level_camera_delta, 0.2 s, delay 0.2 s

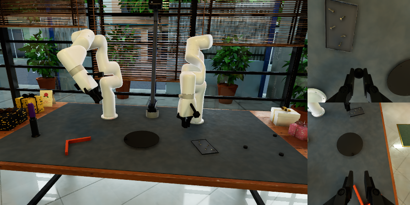R -294 257 942, 57 82 -5, -9 0 -100, 25. L 192 413 985, 1 100 0, -92 1 -39, 20. Camera 528, 0 29 96, 100 -2 0

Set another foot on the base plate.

R501500499500500500500 L405513481499464501480
